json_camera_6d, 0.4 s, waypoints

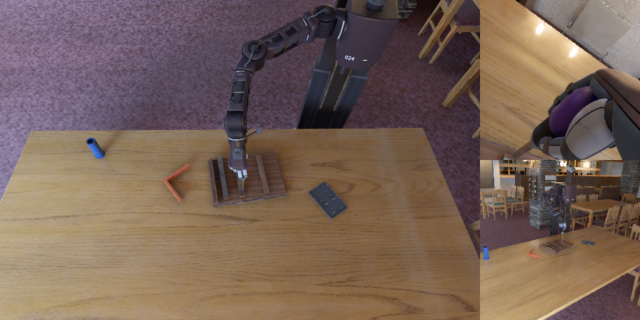R 14 41 1098, 11 53 84, -6 85 -52, 23, tips 13 21 105, 20 55 105, 5 57 104, -8 36 47, -18 35 43. Base. Camera 1180, 2 -52 -85
{"arm": {"position": [0.014, 0.041, 1.098], "rotation": [0.992, -0.009, -0.129, -0.060, 0.851, -0.522], "gripper": 0.023, "thumb": [0.013, 0.021, 0.105], "index": [0.020, 0.055, 0.105], "middle": [0.005, 0.057, 0.104], "ring": [-0.008, 0.036, 0.047], "little": [-0.018, 0.035, 0.043]}, "base": [0.000, 0.000, 0.000]}

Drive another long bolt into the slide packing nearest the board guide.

{"arm": {"position": [0.013, 0.042, 1.098], "rotation": [0.992, -0.009, -0.129, -0.060, 0.851, -0.521], "gripper": 0.008, "thumb": [0.014, 0.038, 0.099], "index": [0.019, 0.049, 0.103], "middle": [0.005, 0.048, 0.101], "ring": [-0.008, 0.035, 0.048], "little": [-0.018, 0.034, 0.043]}, "base": [-0.016, 0.013, 0.055]}
